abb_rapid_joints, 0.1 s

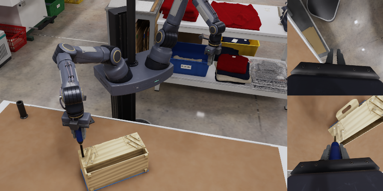R joints 61 47 61 57 -59 89 24, 482 -564 295, 0 0 -100, 62 78 0, 30. L joints -8 3 -23 116 -21 58 11, 344 330 312, 0 -1 -100, -26 97 -1, 11. Torso joints 593. Base. Camera 1339 -798 1186, -66 43 -62, 54 84 2
T_ROB_R: MoveAbsJ [61.3,47.3,60.8,56.8,-59.5,89.1,23.6], vmax, fine, tool0;
T_ROB_R: g_MoveTo 29.7;
T_ROB_L: MoveAbsJ [-7.9,3.2,-22.8,116.0,-21.2,57.7,11.2], vmax, fine, tool0;
T_ROB_L: g_MoveTo 11.1;
Set_torso [592.7];
Set_base [0.0,0.0,0.0];

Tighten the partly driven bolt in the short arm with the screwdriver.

T_ROB_R: MoveAbsJ [61.4,47.7,60.7,56.9,-59.4,88.8,23.5], vmax, fine, tool0;
T_ROB_R: g_MoveTo 0.4;
T_ROB_L: MoveAbsJ [-8.0,3.2,-22.8,115.9,-21.2,57.8,11.3], vmax, fine, tool0;
